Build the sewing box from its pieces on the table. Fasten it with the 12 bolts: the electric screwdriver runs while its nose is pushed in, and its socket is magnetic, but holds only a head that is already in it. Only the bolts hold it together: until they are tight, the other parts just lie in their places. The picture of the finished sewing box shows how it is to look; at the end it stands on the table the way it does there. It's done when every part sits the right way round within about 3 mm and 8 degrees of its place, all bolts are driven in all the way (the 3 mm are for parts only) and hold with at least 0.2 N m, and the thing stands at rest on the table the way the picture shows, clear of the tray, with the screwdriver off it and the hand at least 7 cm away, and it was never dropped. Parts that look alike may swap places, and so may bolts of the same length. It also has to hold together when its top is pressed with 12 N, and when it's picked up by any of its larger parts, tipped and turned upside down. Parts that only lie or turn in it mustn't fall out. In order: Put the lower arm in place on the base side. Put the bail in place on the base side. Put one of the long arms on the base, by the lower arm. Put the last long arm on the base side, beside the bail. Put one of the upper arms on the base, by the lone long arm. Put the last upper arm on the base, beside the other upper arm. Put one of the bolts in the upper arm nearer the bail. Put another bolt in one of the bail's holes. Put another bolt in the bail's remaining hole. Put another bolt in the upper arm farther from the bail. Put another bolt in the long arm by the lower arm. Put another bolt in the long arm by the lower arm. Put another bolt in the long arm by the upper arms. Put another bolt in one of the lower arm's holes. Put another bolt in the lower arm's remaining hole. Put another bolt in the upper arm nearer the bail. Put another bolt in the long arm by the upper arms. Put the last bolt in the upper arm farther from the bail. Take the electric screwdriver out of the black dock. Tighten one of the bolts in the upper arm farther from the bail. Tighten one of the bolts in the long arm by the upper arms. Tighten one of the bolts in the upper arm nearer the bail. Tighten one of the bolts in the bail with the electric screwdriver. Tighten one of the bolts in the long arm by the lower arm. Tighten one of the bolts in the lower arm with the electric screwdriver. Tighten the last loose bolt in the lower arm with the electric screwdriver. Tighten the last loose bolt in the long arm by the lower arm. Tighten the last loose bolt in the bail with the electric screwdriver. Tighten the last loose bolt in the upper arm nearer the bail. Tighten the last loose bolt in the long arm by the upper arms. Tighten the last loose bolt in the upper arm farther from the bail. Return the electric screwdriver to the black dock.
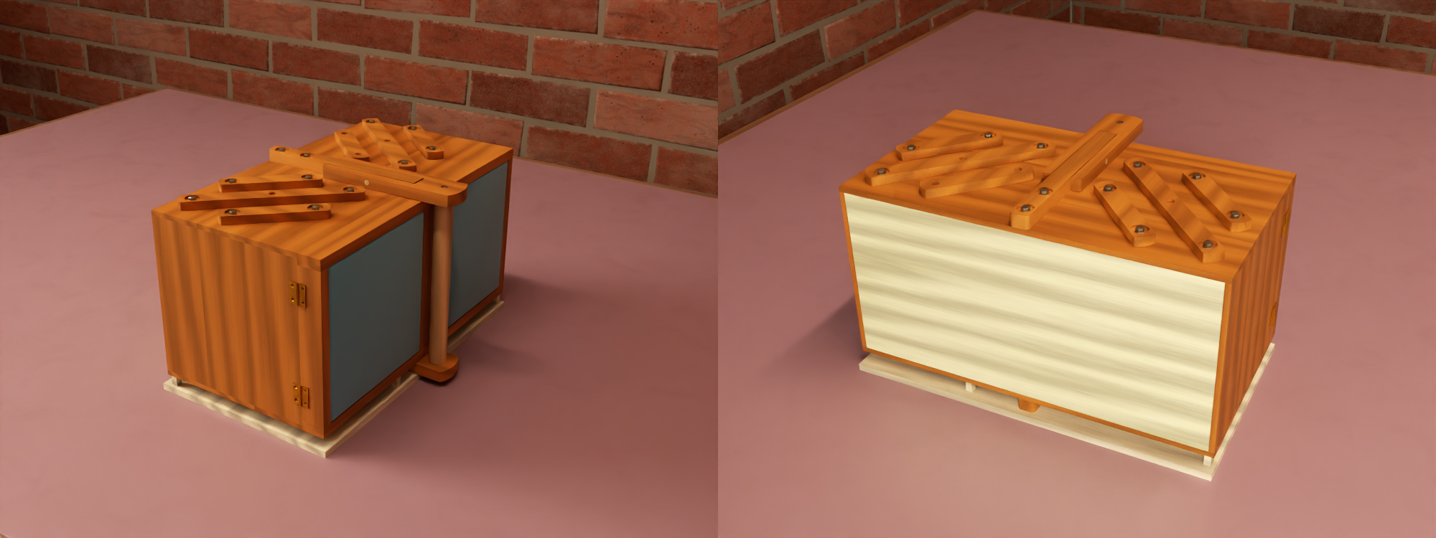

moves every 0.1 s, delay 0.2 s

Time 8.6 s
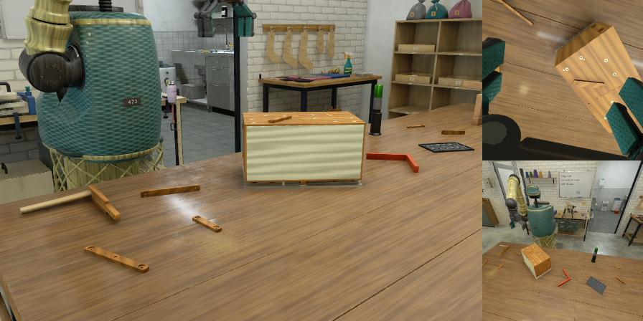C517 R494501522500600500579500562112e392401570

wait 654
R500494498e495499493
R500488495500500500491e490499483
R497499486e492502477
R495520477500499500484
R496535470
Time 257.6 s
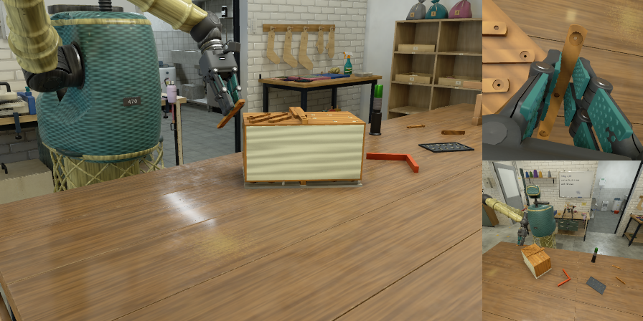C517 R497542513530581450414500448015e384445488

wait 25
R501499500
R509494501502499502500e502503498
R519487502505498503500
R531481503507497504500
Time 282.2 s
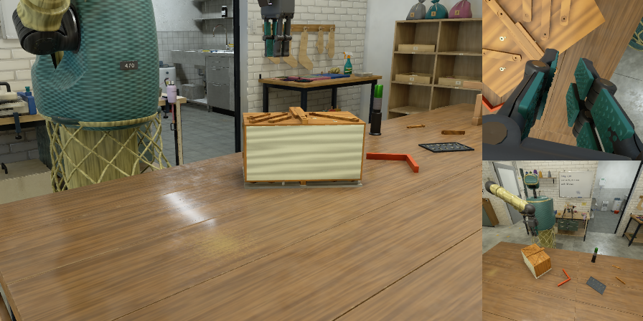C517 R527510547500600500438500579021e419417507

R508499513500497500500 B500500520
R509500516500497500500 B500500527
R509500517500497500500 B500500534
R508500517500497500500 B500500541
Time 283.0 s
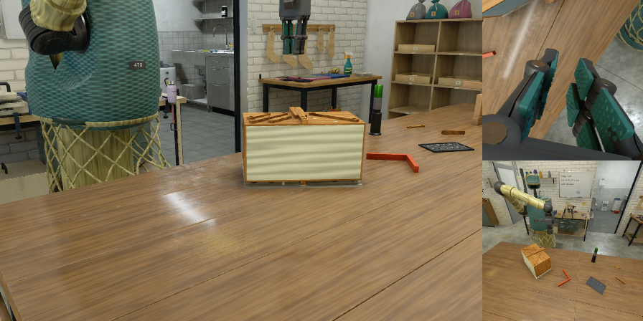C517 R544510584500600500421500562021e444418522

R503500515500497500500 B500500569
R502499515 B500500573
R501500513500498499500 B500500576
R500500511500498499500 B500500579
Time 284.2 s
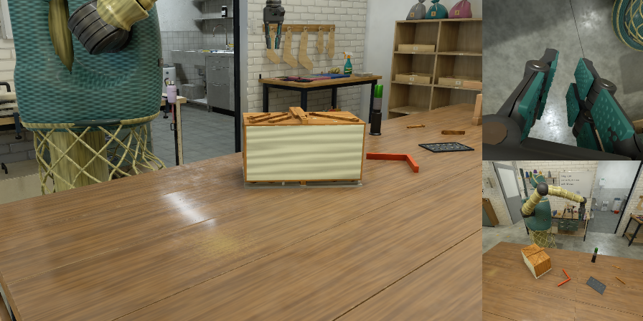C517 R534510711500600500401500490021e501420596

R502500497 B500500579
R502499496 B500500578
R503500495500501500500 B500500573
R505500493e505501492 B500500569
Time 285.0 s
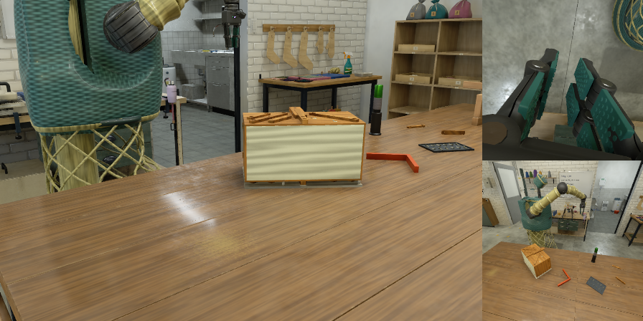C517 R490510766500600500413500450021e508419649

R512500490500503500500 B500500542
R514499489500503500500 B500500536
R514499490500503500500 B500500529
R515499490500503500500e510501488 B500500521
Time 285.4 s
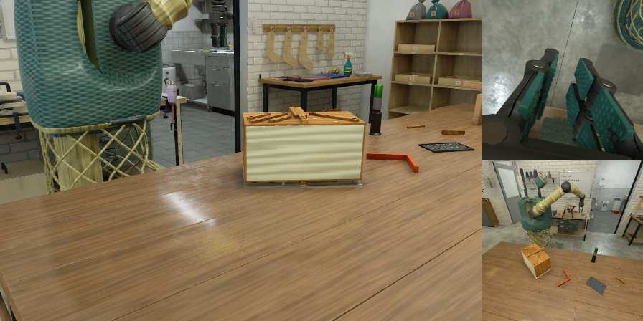C517 R475510777500600500419500441021e507418664

R516500490500503500500 B500500514
R517500489500503500500 B500500507
R515500489500503500500 B502500502
R512499491500503500500 B505500500
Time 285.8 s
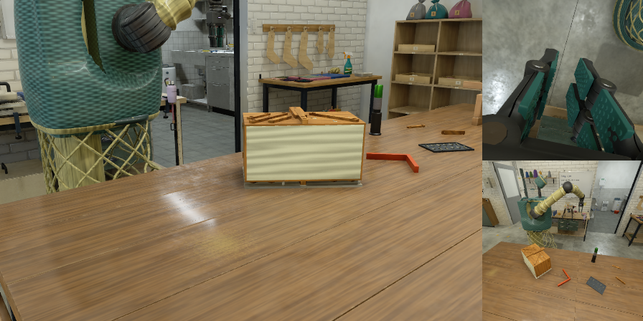C517 R474510778500600500420500440021e508418668

R509500494 B511500500
R506501497 B517500499
B522500499
R502500500 B527500499
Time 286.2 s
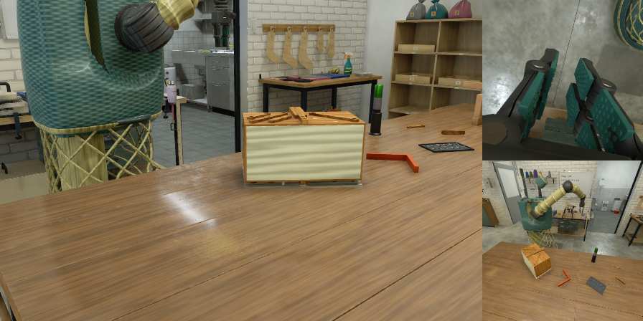C517 R481510776500600500418500443021e512417666

B533500499
B538500499
B542500500
R499501501 B547500500
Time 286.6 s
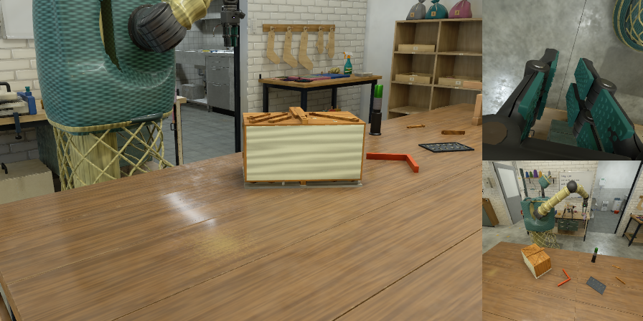C517 R492510783500600500418500443021e522417671

B551500499
R501500500 B556500499
B559500499
R500500500 B562500499
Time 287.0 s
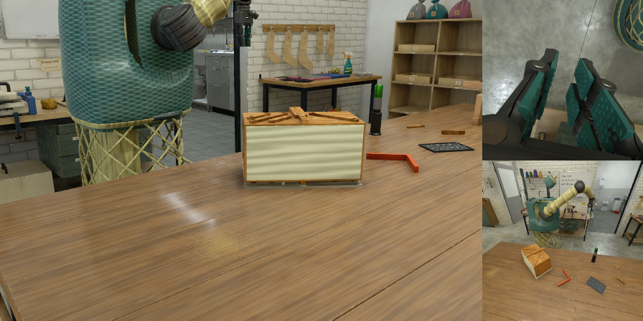C517 R509510795500600500418500443021e538417683

B564500499
B567500500
B569500500
B570500499
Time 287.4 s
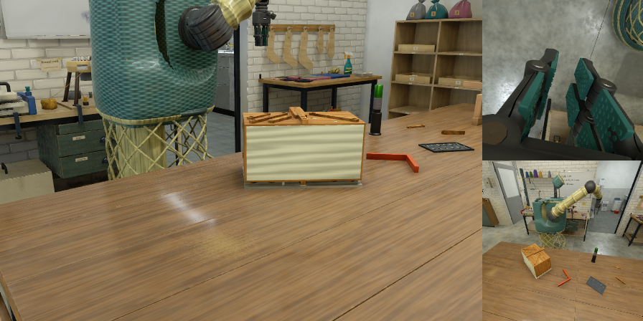C517 R532510810500600500418500443021e560417697

R500499499500501500500 B571500499
R501500500 B571500499
B571500499
R500500500 B571500499
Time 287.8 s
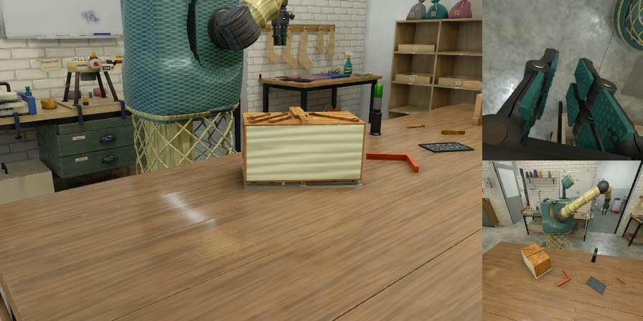C517 R557510826500600500417500444021e585417714

B571500499
B569500499
B567500499
B564500499
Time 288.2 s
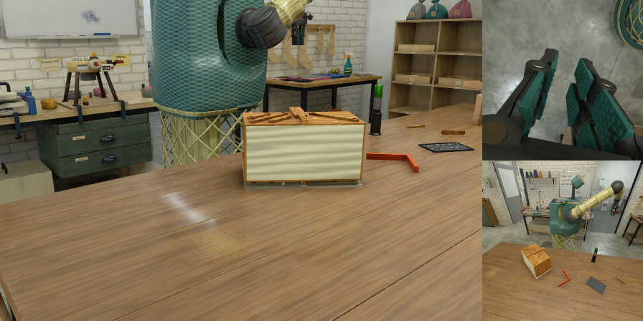C517 R583510843500600500417500444021e610417730

B562500499
B558500499
B555500499
B552500500
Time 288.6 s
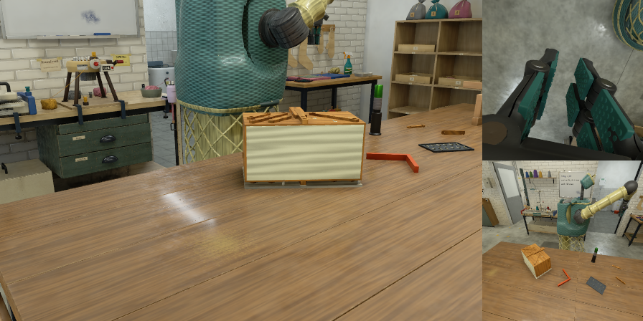C517 R606510858500600500417500445021e633417746

R499500500 B547500500
B543500499
B539500499
B533500500
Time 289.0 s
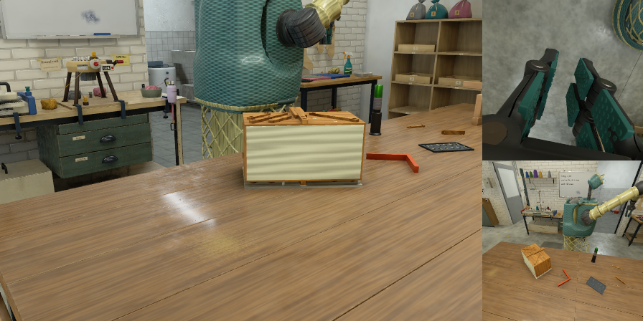C517 R624510870500600500417500445021e652417758

B528500500
B523500500
B517500500
B512500500
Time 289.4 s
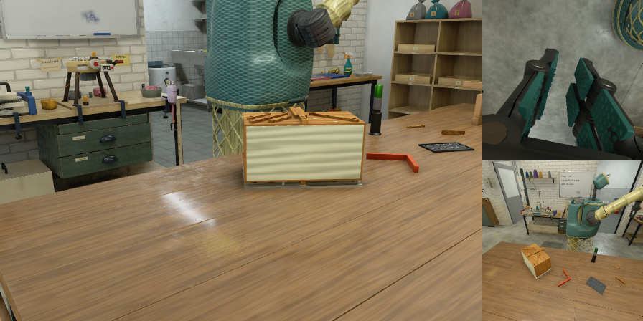C517 R635510878500600500417500445021e664417766

hold
B502500498
R501499498 B500500493
R507499495500501500500 B499500487
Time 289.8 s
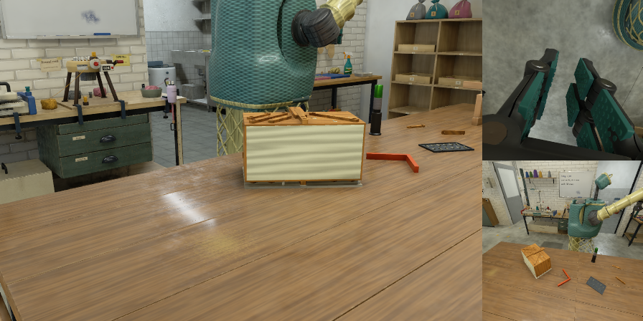C517 R639510880500600500417500445021e669417769

R512500491500502500500e509501490 B499500480
R513500489500503500500 B500500472
R514500488500503501500 B500500466
R514500488500503500500 B500500460
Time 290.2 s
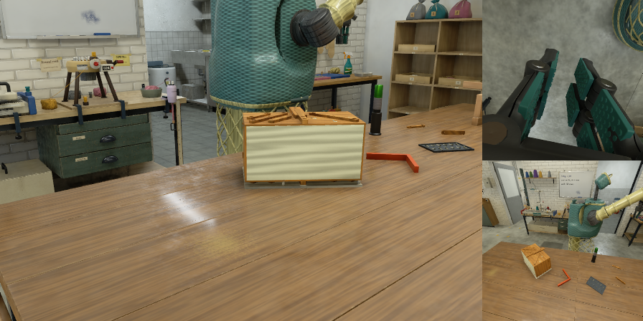C517 R648510872500600500413500451021e671417762

R512499487500503500500 B500500454
R511499487500503500500 B500500447
R511499486500503500500 B500500442
R510500487500503500500 B500500437
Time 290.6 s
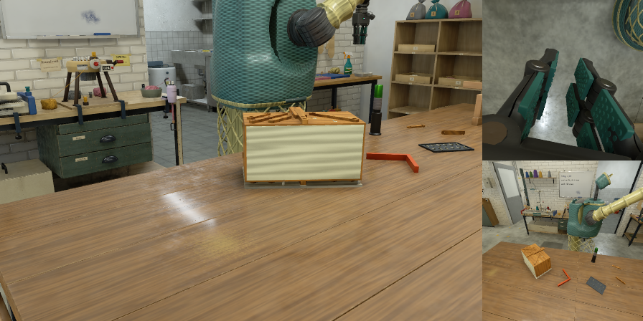C517 R669510852500600500406500466021e675416741

R508500488500503500500e504501488 B500500432
R507499488500502500500 B500500428
R506499489500502500500 B500500424
R504499490 B500500421
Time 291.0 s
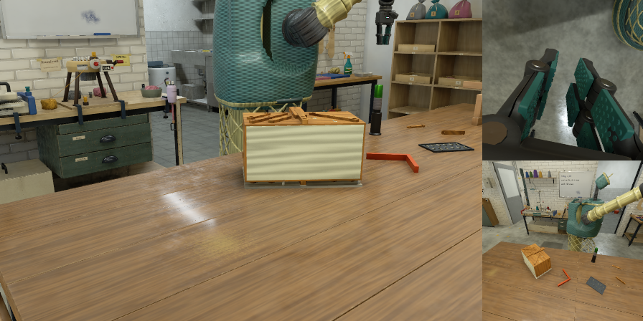C517 R691510819500600500401500489021e673415710

R502499491500501500500 B500500419
R502500493500501500500 B500500417
R501500494500501500500 B500500416
R501500496 B500500414
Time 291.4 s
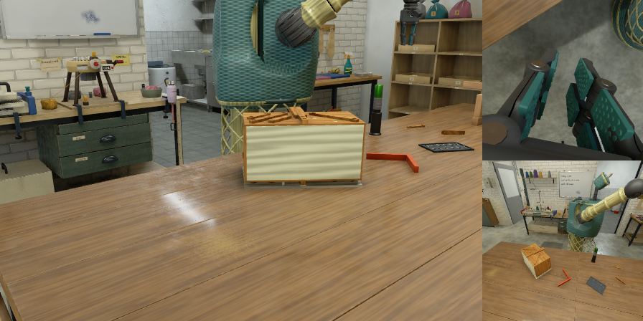C517 R706510777500600501401499515021e661415676

R500499496500501499500 B500500414
B500500414
B500500415
R500500502 B500500416
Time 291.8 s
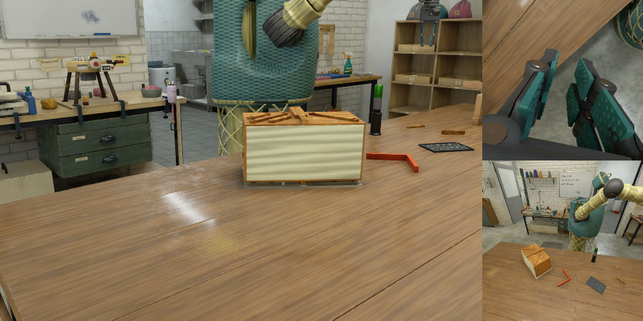C517 R709510731500600501409500541021e640415646

R500500504 B500500419
R501500505499499501500 B500500421
R501500506 B500500424
R502500508500499500500 B500500428
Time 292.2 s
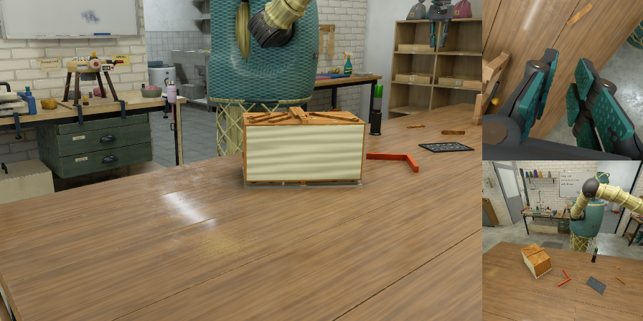C517 R702510691500600501421500562021e613414624

R503500509 B500500432
R505500510500498500500e507503504 B500500437
R506500511500497500500 B500500441
R507500511 B500500447
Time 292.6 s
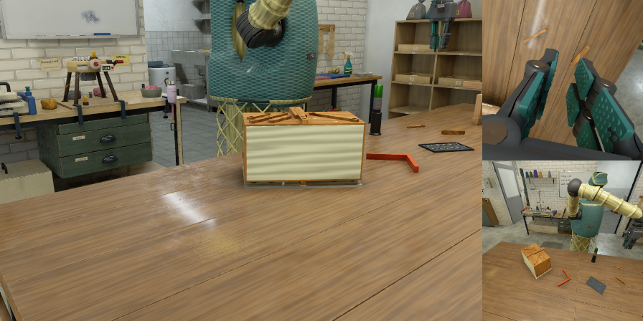C517 R689510660500600500435500576021e588414613

R507499512500498500500 B500500452
R508499514500497500500 B500500459
R509500514499497500500e510503506 B500500465
R510500514499497500500 B500500471
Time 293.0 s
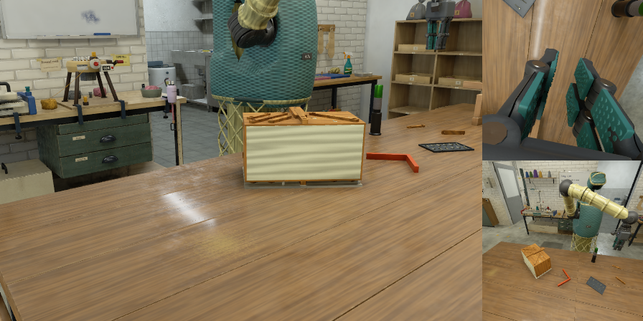C517 R678510643500600501444499583021e570415609

R510500514500497500500 B500500478
R511500515500497500500 B500500485
R512501516500497500500 B500500492
R512500516500497500500
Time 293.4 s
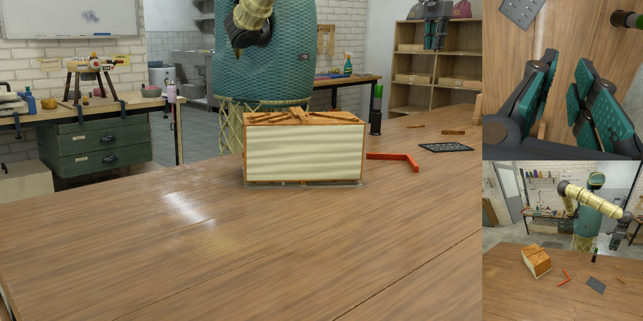C517 R674510638500600500447500585021e563416609

R510500513500498500500
R506500509500498500500
R504500506
hold
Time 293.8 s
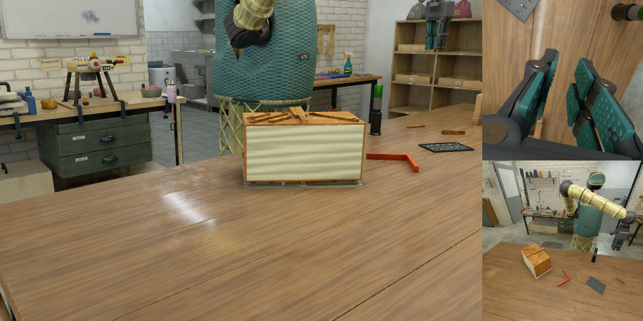C517 R678510643500600500445500583021e567417612

hold
hold
hold
hold
hold
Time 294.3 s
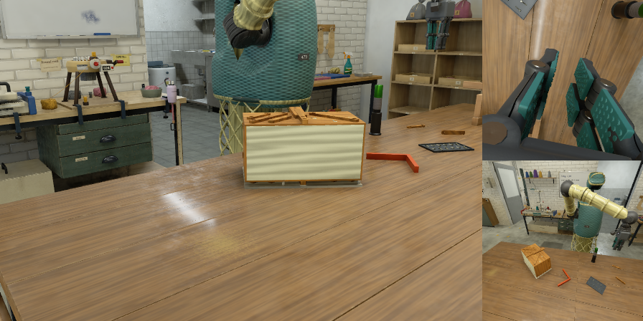C517 R679510644500600500444500583021e568417613

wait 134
R500499500
R500492501500498500500
R500483502500496500504
R501491506500489500500
R502509510500482500500
R503523513500476500500e511519491
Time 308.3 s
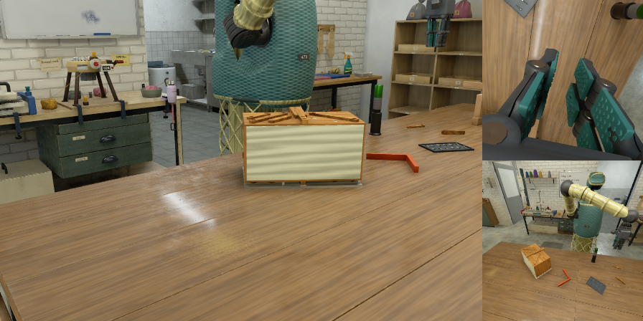C517 R679506644500600500442500581021e567416614

R504527515500473500500
R503527516500472500500
R501527515500472500500e512522492
R502527514500472500500
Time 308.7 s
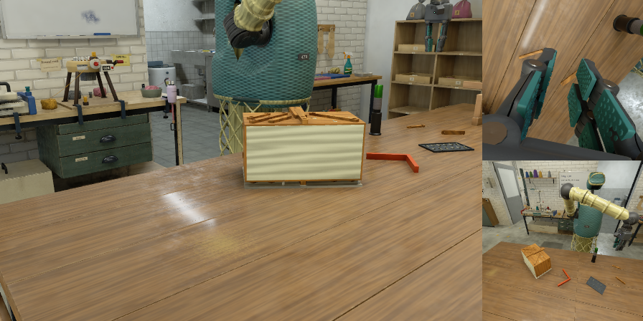C517 R680513649500600500418500558025e571422611

R504527514500472500500
R504526515500472500500e513523495
R502526515500472500504
R502526515500472499500
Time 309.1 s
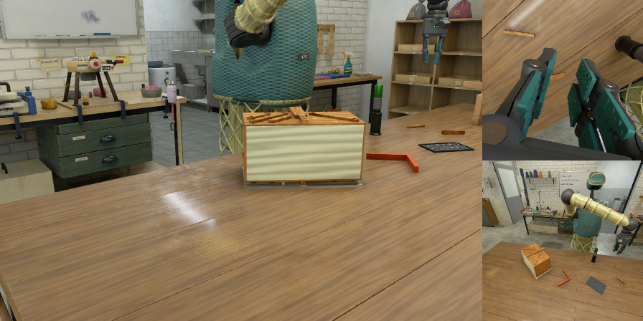C517 R681525655499600500402499519025e577431609

R504525516500472499500e513523497
R503525516500473500500
R501526515500473500500
R501526514500472500500e511522498
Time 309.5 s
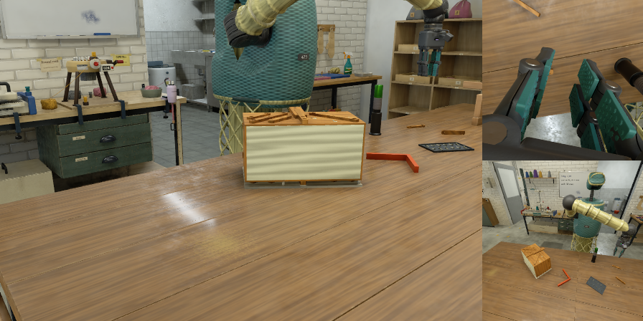C517 R682536662500600500403500477029e582441607

R501525515500472500500
R502526515500473500503
R502527515500473500500e511524500
R502526516501472500497
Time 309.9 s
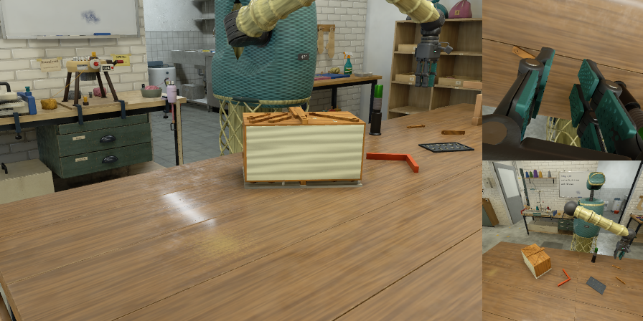C517 R683547668500600500420500439029e588450607

R502525516501472500500
R503525516500472500500e513521505
R504527516500472500500
R505527515500472499500e513523506
